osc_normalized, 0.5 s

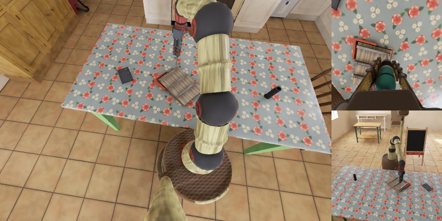R 720 -146 960, 0 0 -100, 65 -76 0, 34. Base. Camera 37 171 1623, 38 -13 -92, -31 -95 0

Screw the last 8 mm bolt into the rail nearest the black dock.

[-0.053, 0.140, -0.016, 0.000, 0.000, 0.000, 0.98, 0.000, 0.000, 0.000]
